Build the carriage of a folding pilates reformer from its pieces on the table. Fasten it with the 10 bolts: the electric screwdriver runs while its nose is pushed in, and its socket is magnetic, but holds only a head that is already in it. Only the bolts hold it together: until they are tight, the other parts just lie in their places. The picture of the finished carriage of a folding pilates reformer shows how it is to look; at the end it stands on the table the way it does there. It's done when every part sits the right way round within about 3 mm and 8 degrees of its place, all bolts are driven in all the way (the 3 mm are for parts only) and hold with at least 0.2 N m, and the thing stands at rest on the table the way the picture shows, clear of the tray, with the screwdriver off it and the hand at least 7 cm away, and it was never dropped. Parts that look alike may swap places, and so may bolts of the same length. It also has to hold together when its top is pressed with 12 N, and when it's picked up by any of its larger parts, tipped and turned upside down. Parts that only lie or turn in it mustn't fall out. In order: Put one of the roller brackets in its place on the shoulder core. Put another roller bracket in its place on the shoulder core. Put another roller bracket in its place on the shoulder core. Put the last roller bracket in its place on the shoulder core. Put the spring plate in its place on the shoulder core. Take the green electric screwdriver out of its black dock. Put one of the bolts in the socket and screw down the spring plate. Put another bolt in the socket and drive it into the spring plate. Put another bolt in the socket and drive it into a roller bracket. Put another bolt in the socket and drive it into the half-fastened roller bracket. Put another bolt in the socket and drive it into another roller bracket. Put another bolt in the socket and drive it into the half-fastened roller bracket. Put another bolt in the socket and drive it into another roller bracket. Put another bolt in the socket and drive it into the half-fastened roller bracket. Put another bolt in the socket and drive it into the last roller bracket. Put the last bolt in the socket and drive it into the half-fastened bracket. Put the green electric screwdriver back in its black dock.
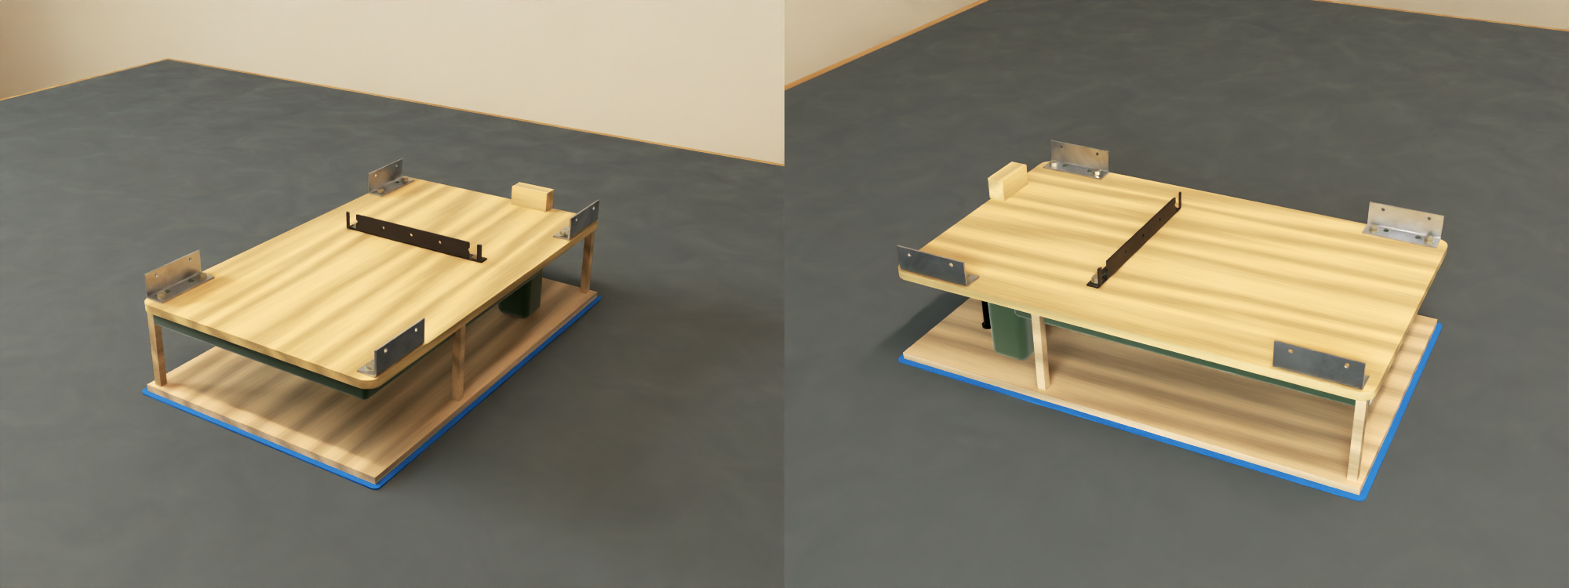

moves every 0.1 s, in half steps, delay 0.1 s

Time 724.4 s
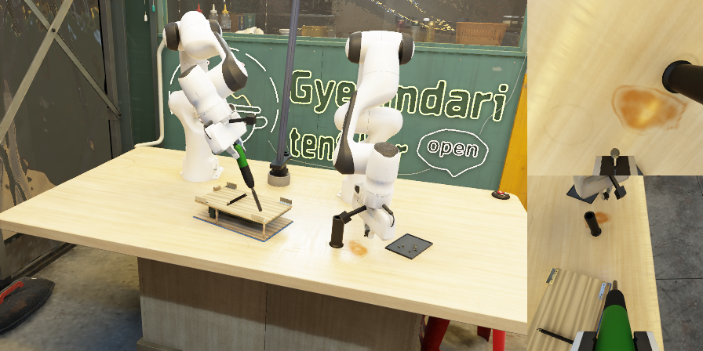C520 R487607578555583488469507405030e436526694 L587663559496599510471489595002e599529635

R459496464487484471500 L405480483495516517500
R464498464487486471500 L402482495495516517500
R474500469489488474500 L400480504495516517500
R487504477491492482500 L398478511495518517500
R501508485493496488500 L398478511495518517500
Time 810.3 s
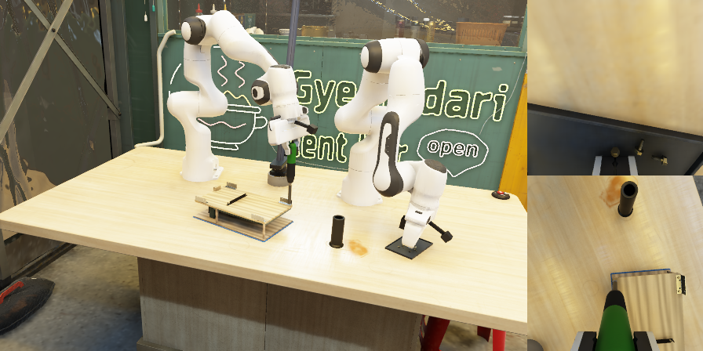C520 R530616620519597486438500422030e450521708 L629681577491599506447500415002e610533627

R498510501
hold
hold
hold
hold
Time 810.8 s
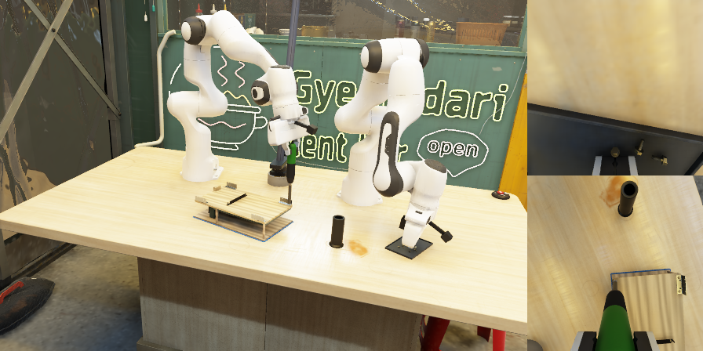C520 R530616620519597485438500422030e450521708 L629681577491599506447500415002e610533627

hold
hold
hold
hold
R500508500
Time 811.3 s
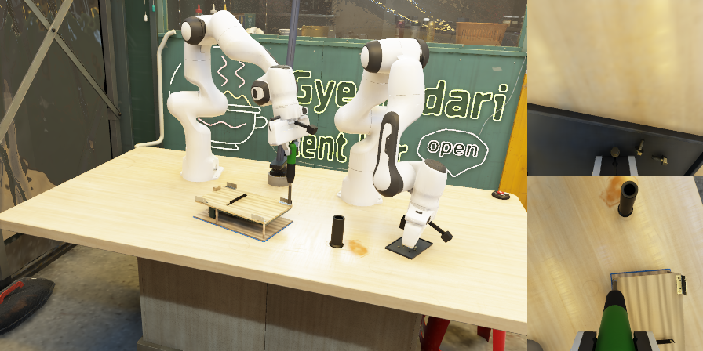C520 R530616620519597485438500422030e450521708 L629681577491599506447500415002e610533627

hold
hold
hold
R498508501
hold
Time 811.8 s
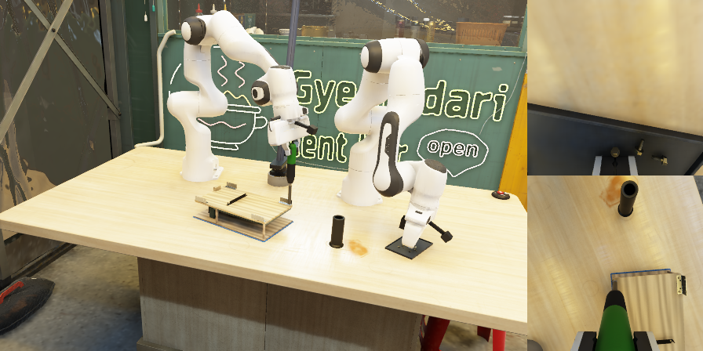C520 R530617620519597486438500422030e450521708 L629681577491599506447500415002e610533627

hold
hold
R498508501
hold
R498510501
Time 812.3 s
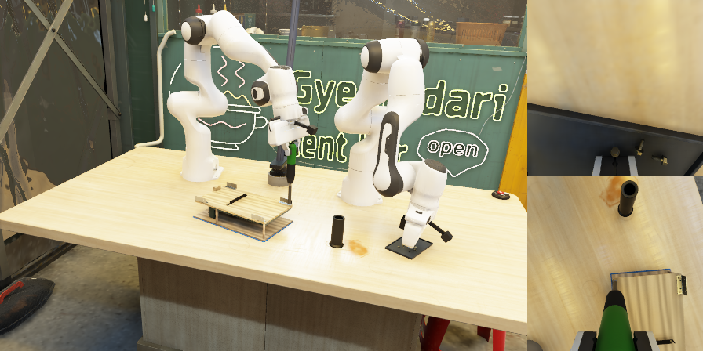C520 R530617620519597485438500422030e450521708 L629681577491599506447500415002e610533627

hold
hold
hold
hold
hold
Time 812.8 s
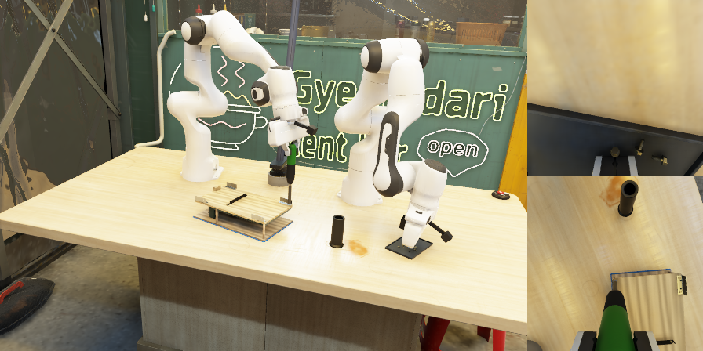C520 R530617620519597485438500422030e450521708 L629681577491599506447500415002e610533627

R500508500
R500510500
hold
hold
hold
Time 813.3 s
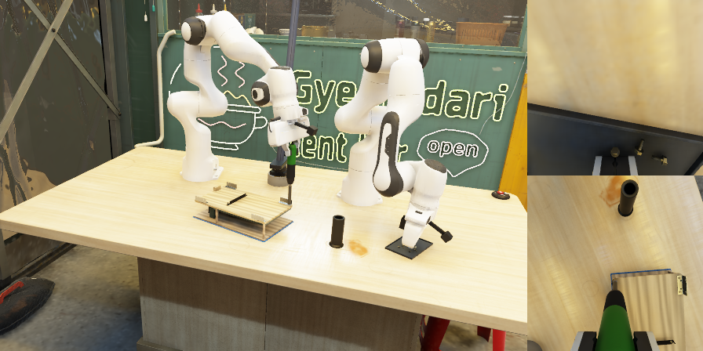C520 R530617620519597486438500422030e450522708 L629681577491599506447500415002e610533627

hold
hold
R497508499
hold
hold
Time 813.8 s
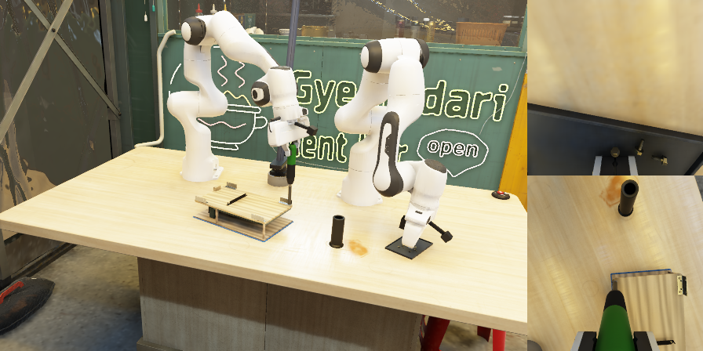C520 R530617619519597486438500422030e450522708 L629681577491599506447500415002e610533627

hold
hold
hold
hold
hold
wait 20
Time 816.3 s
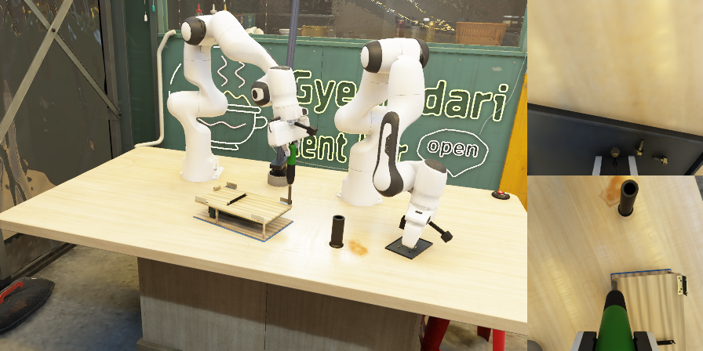C520 R530617619519597486438501422030e450522707 L629681577491599506447500415002e610533627

hold
hold
hold
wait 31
R498506501 L500496500
R498502501 L500490500
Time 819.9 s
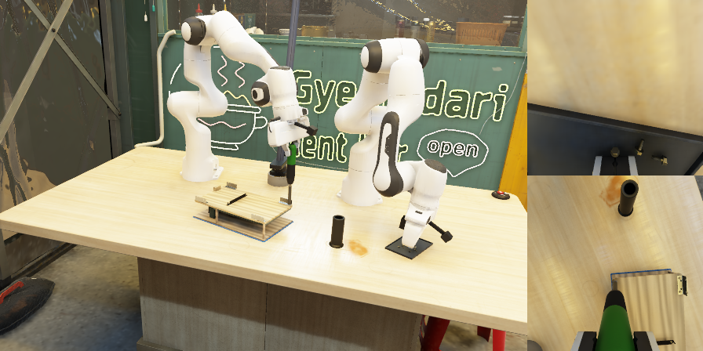C520 R530617619519597486438501422030e450522707 L629681577491599506447500415002e610533627

R498498501 L497482499498504501500
R498492501 L493476498499508503500
R497484499 L485470495499512503500
R494474496 L476466494499518504500
R489464487499498498500 L469464490498524505500
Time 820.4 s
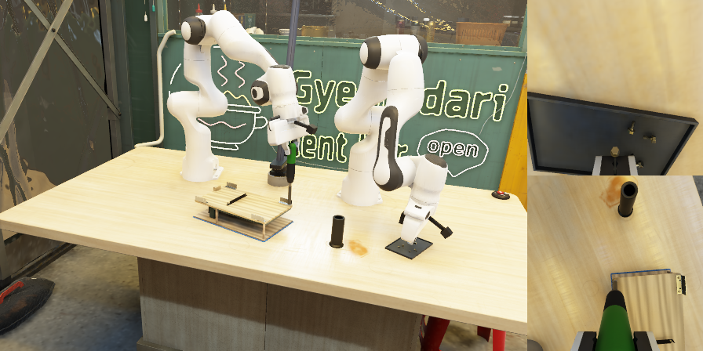C520 R530616620519597485438501422030e449521709 L628676577490599505443499418002e609530632

R482464479497494492500 L464462488496528506500
R469468468498492488500 L459464485496534508500
R462472459497488486500 L455466487496536508500
R449482448496486482500 L455468488495536508500
R440486441494482479500 L453468487495536508500
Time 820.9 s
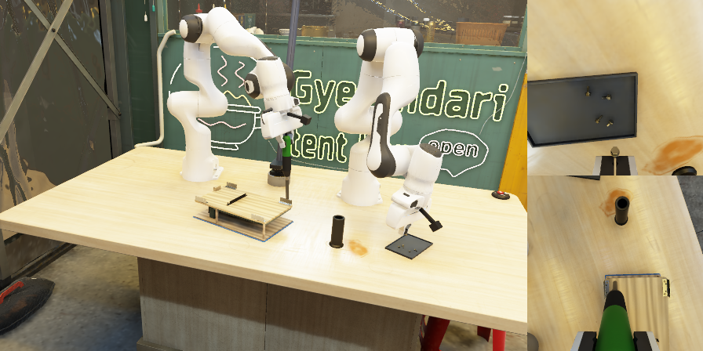C520 R524608613527595486443503418030e447520711 L618666573486599506423493437002e608526640

R429492434494482477500 L454470491495536508500
R426496431491482476500 L452474492495536508500
R428496435491482476500 L453478494495534508500
R430494436489482476500 L451482494495534508500
R430494436489482476500 L448484497492534507500
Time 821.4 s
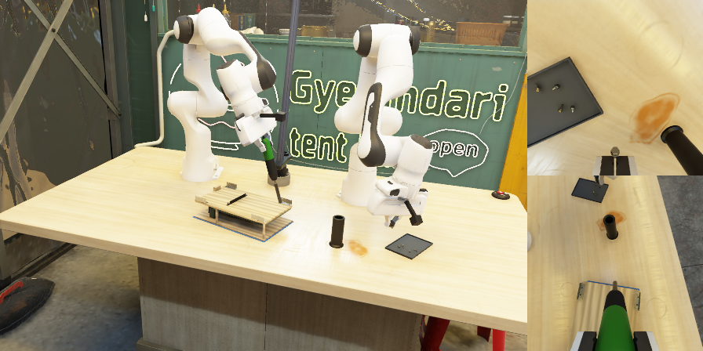C520 R508606598547587486458508410030e443521706 L607660571482598505408485464002e606523645

R428496435489482474500 L446486498492534507500
R427496433487482475500 L446486498492534507500
R429498434487484475500 L448488497493534509500
R438502440487486477500 L446486498493536509500
R449506446490488478500 L446486498492534507500
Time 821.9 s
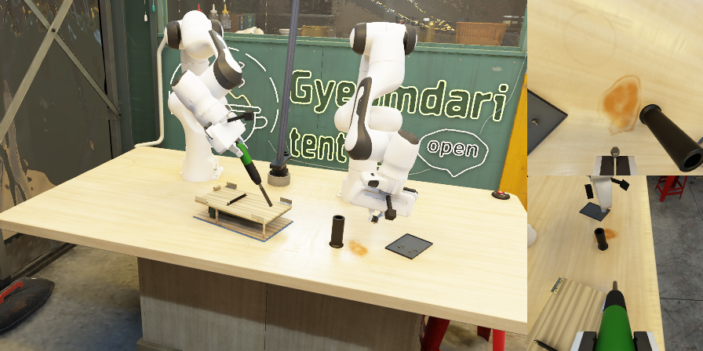C520 R488605578569572488478505403030e437526694 L591655570476597505403476499002e604522648

R463506456491492482500 L446486496490534508500
R473508465493494488500 L446490496490534508500
R488506479495496491500 L447490496490536508500
R498506488496498495500 L448488497490534508500
R504504494 L447486496490534508500
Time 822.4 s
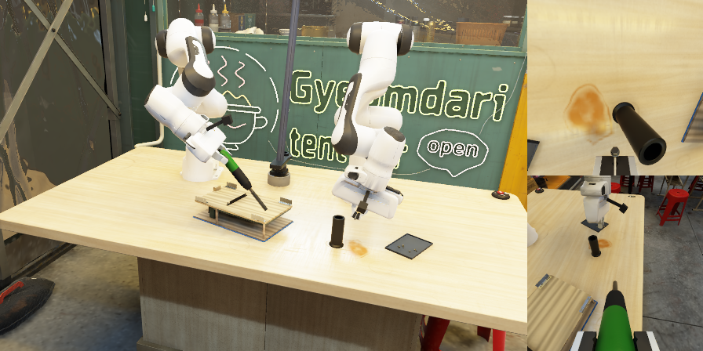C520 R479607568579561490487500401030e431532683 L577652569471596506410471533002e601522649

R503502497499500498500 L447488494488534509500
L447488494488534509500
R500500500 L449488495488534509500
L447488494488534509500
L447488494488534509500
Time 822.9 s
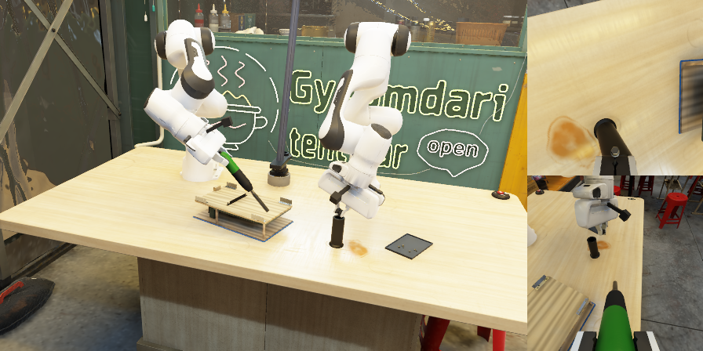C520 R479608567579560489487499401030e430533682 L563649567466594506428470563002e599522649

L446488492488532509500
L446488492486532507500
L447490494486532507500
L447490494486532507500
L449496493488532509500
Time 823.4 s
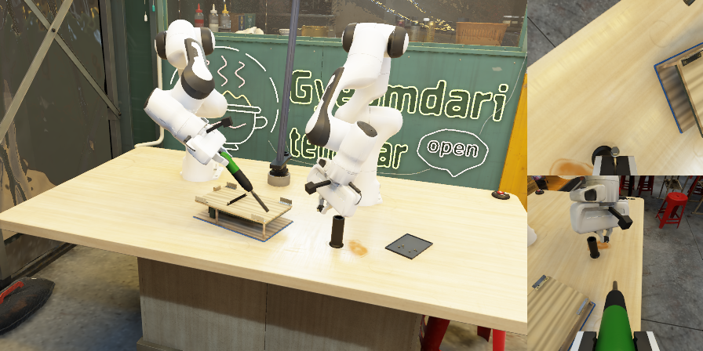C520 R479608567579560489487499401030e430533682 L548646565462592506453475585002e596523647

L449498493486532509500
L449502493486532507500
L446504492484532508500
L445510494484532508500
L447512494484530508500
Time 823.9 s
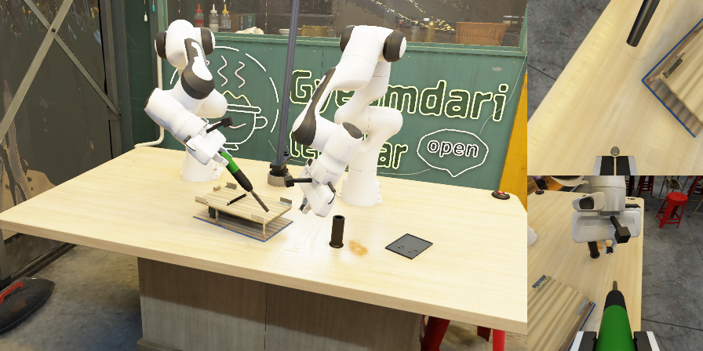C520 R479608567579560489487499401030e430533682 L534645563457590507483485597002e594526642

L449514495486528507500
L452516496488524507500
L456518497489520506500
L461518499493514505500
L468514499495508504500
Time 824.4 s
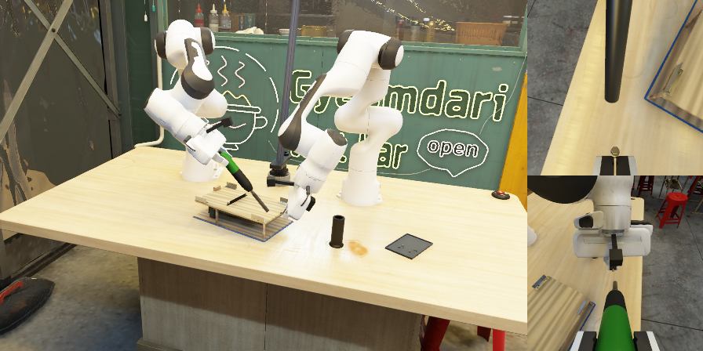C520 R479608567579560489487499401030e430533682 L521649562454588507508497600002e590530635

L475514501
L485510499498502501500
L491508499
hold
hold
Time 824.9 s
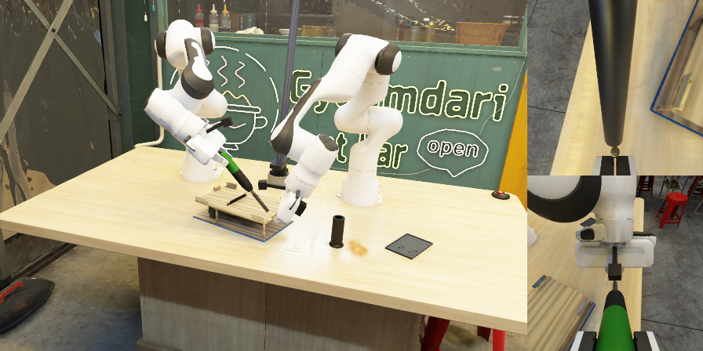C520 R479608567579560489487499401030e430533682 L515652562453588506513500599002e588533631

L500498500
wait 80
R500500500
R503504501497498499500
R506508500496494499500
R508514499494492500500
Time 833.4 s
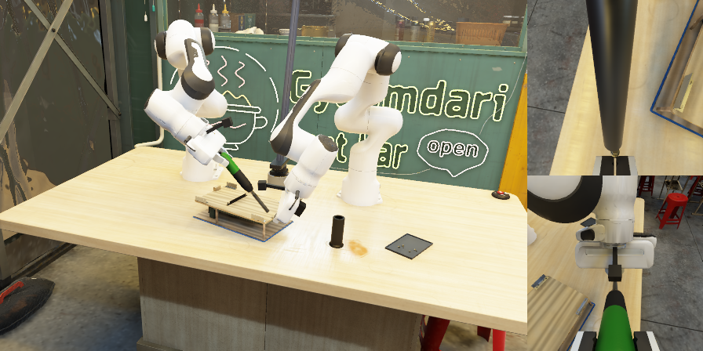C520 R480609567580560489488498401030e430533682 L515653562453588506513500599002e588533631

R508516499494492500500
R507512502495494498500
R506508500497496499500 L500498500
R504504499
R504502499
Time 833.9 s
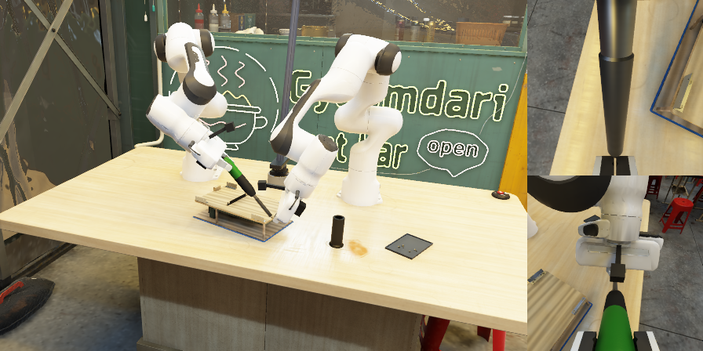C520 R481612567580559491494494400030e430535680 L515653562453588506513500599002e588533631

R502500499
R502502499497498499500
R504500499494494500500
R502500499492490501500
R501498502
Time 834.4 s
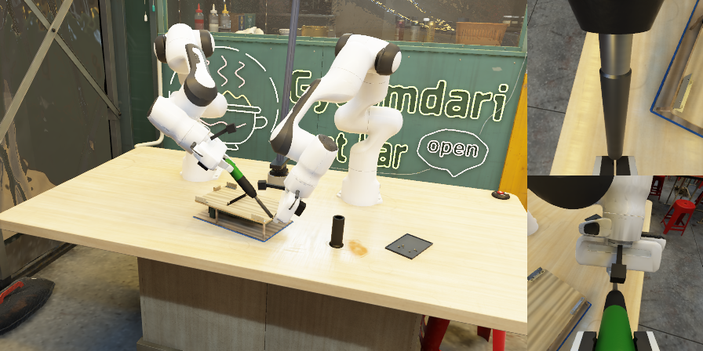C520 R482613566580560493497492400030e430535679 L515652562453588506513500599002e588533631

R499500503501502497500
R499500503508512497500
R497500499514516497500 L500500500
R499500496512512498500
R499500496506506500500
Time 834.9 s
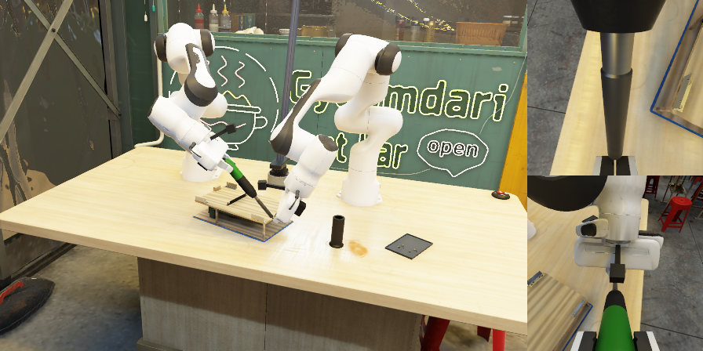C520 R482613567580559490490497401030e431535680 L515652562453588507513500599002e588533631

R501498497496498501500
R502496499490490502500
R501498502486486503500
R499498503488486502500
R498500501494494500500
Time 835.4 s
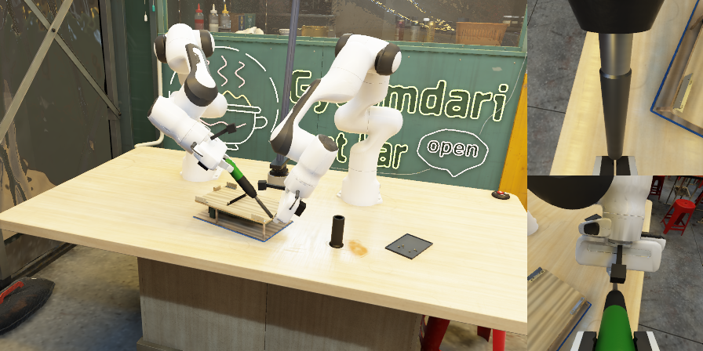C520 R482613567580560492497491400030e430535679 L515653562453588506513500599002e588533631

R499500498502502499500
R499500498508512499500
R499500498512516498500
R499500498510514498500
R499500498506508500500
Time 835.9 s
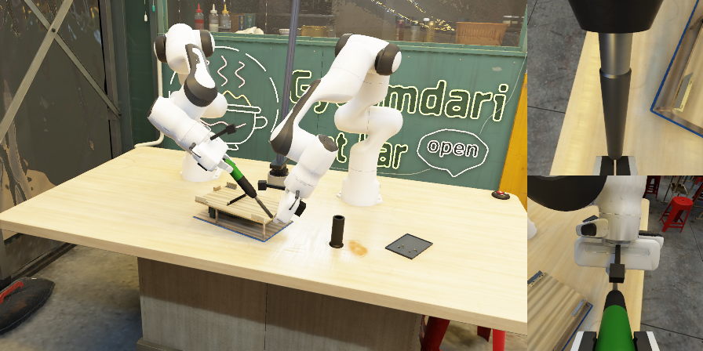C520 R482614566580559491491497400030e430535679 L515653562453588507513500599002e588533631

hold
R500500500500502500500
hold
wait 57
L500500500500500500514
L500500500500500500508
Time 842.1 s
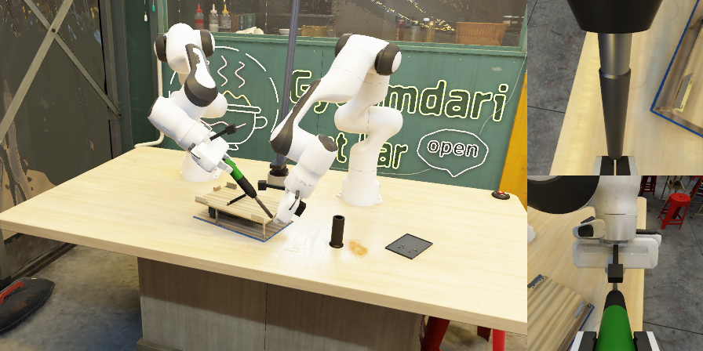C520 R482613566580559490489499401030e431535679 L515653562453588506513500599002e588533631

hold
hold
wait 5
R498496501 L504498499
R499496503 L508496499
R505494509501500502500 L516492498
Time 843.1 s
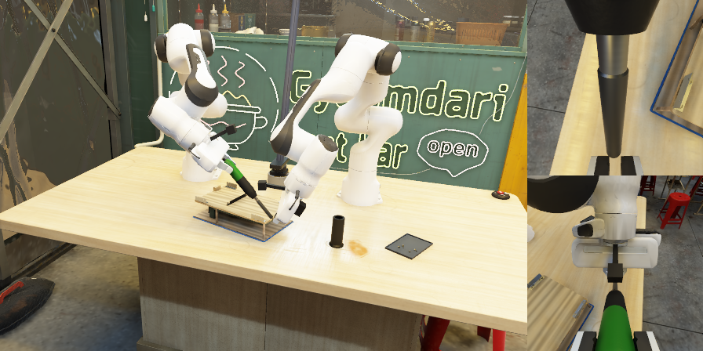C520 R482613566580560490488499401030e431535680 L515653562453588507513500599009e588533631

R516494515500500506500 L527492499496502499500
R532490525502500512500 L543490495491504499500
R545488535502500516500 L556488495485506499500
R558488549503500520500 L568490499480506497500
R568490558502500523500 L577492500475508496500
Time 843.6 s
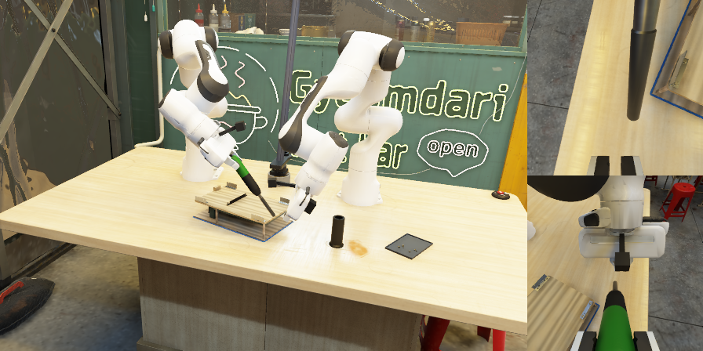C520 R488612572574566490488499401030e434531684 L524650561453588502515506599009e592530635

R572490565503500526500 L588494496473510495500
R572490570504498528500 L592494490469510492500
R568488576504498528500 L595492485471512489500
R561488582504500528500 L594492479476512485500
R557486586504500528500 L598492471479512482500
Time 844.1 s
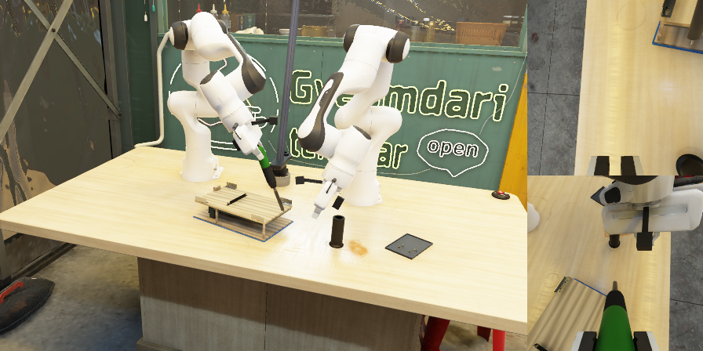C520 R506609589556582493488499401030e442525697 L547648560457589483526530592009e597525642

R552488590504498528500 L596496472481512481500
R545492590503498526500 L597500475484512480500
R538494588504498524500 L595506485487512477500
R530498578506500521500 L595512493490512474500
R523500564504500518500 L596518501494514472500
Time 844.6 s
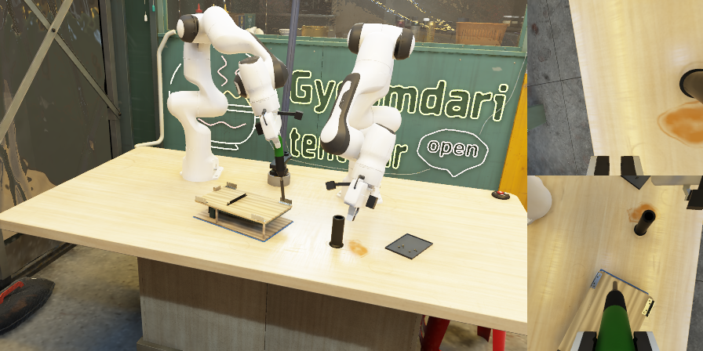C520 R519607613534594495488499401030e446520712 L573648554470591473543538582009e602523645

R514504546502498512500 L597524510496514472500
R511504530501498508500 L599526515498514471500
R504506516 L599528522500514470500
L601528525500516470500
R500502500 L598530530500516470500
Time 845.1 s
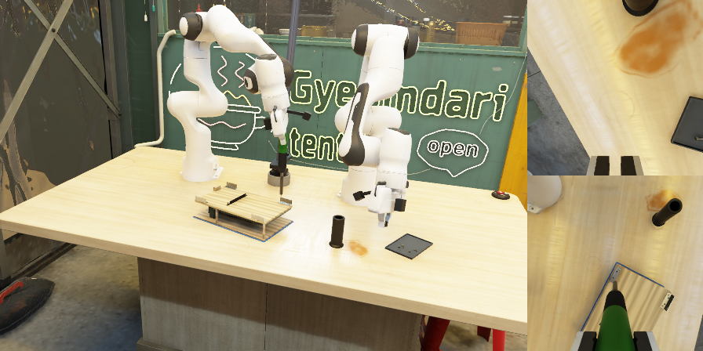C520 R523608624524597497489499401030e447519717 L599654557491596473562527574009e605524644

R500500500 L595532534500516470500
L589532536502516471500
L578532534504514475500
L565534527501512478500
L549536523500510483500
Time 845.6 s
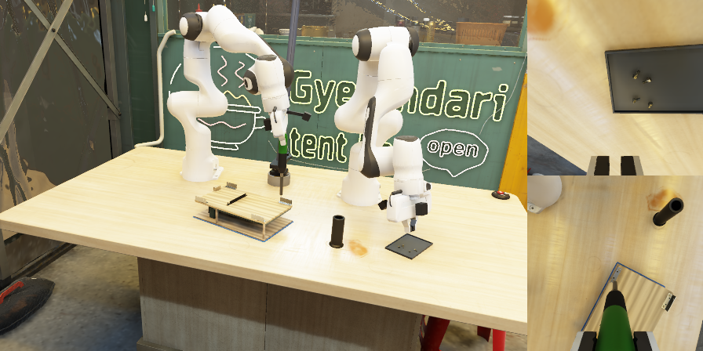C520 R523609624524597497489500401030e447519717 L623661566511596474577508563009e604526640

L534534518502506489500
L522526509502502493500
R500498500 L510520503
L503512501499500498500
L500506500
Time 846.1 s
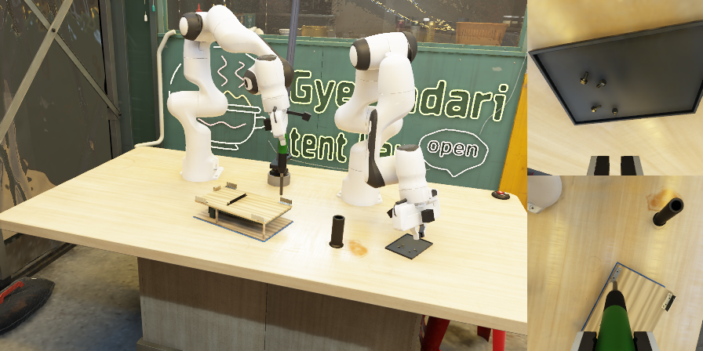C520 R523609624524597497489500401030e447519717 L631669569519595474581500559009e601531631

hold
hold
hold
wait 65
R500502500 L502508499500498500500
R498508501 L503520497500496500500
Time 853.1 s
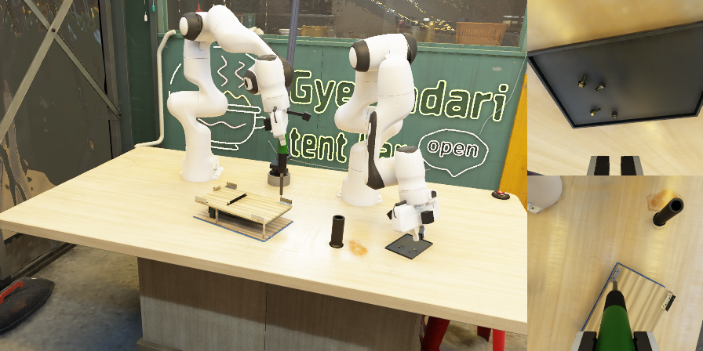C520 R523609624524597497489500401030e447519717 L631670569519595474581500559009e601531630

R497514503 L505532496500494500500
R495516504 L504536494500494500500
R499514504 L501532497500496500500
R501512504501500502500 L499524498500498500500
R501508504 L500516500
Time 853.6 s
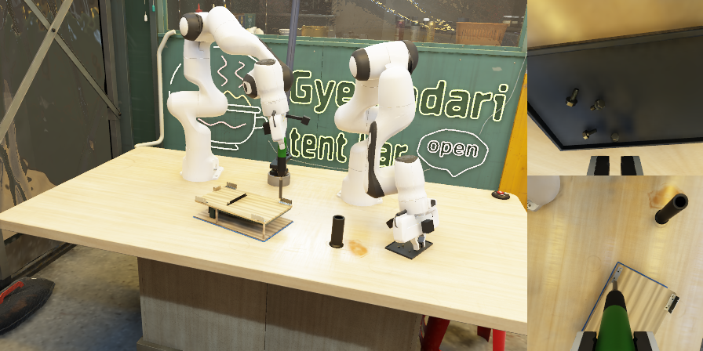C520 R522613625524597497489500401030e447519716 L632678568520595475578499562009e600537623

R501506502 L500510500
hold
R500502500 L499502498
R500502500 L500502500
R500504500 L500504500
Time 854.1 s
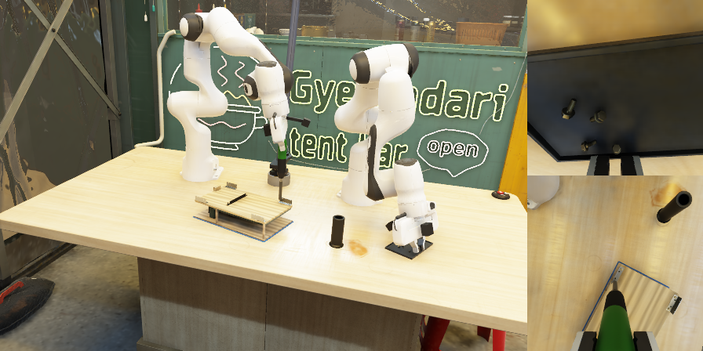C520 R522614625523597497489500401030e447519715 L632680568520595475578499563009e600539621

R502504499
R502506499 L500502500
hold
R500504500499500498500
hold
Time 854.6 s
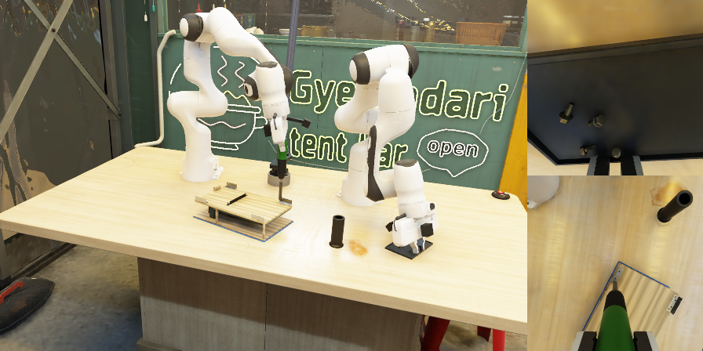C520 R523615625523597497489500401030e447519715 L632680568520595475578499563009e600540620

hold
hold
L500500500
hold
hold
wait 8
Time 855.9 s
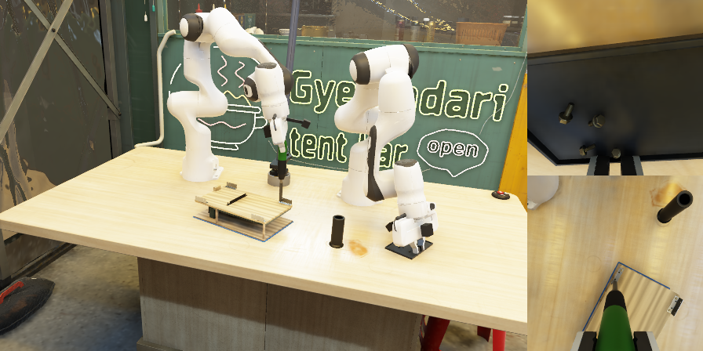C520 R523615625524597497489500401030e447519715 L632680568520595475578499563009e600540620

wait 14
L500500500500500500491
R501500504
R500500506
R500500506
R501502502
R501502497
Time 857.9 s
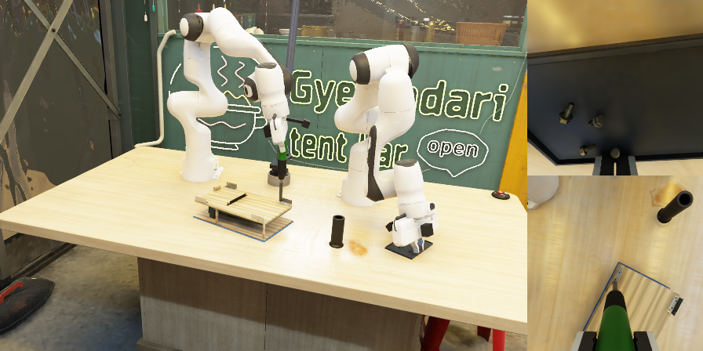C520 R523615626524597496488499401030e447519715 L632680568520595475578499563002e600540620

R500500494
R497500492
R498500494
R500500500
R501500504
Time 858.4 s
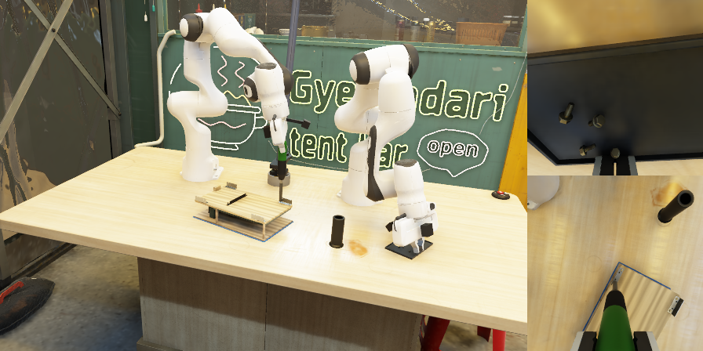C520 R523615625524597498489501401030e447519714 L632680568520595475578499563002e600540620

R500502506
R500502506
R499502503
R499502496
R497502492
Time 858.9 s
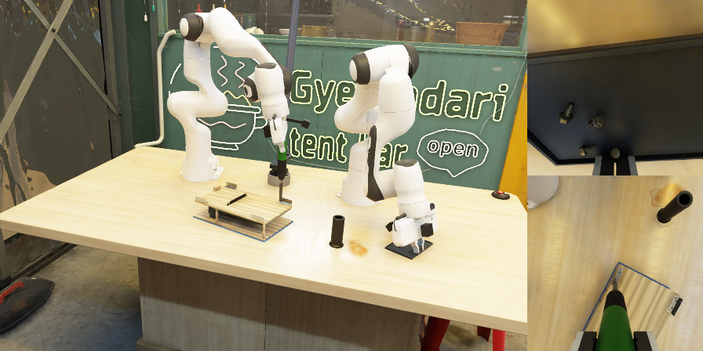C520 R523615626524597496489499401030e447519715 L632680568520595475578499563002e600540620

hold
R498502501
R500502506
hold
R500504500
